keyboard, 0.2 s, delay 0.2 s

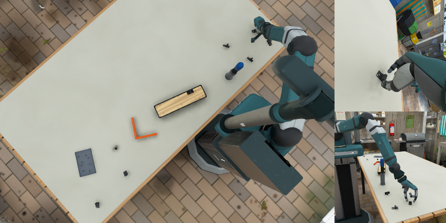R 561 1358 665, 26 96 6, -23 0 97, 17, tips 15 24 124, 16 70 126, 6 43 74. Base. Camera 1386, 1 99 11, 100 -1 0

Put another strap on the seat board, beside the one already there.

> f2
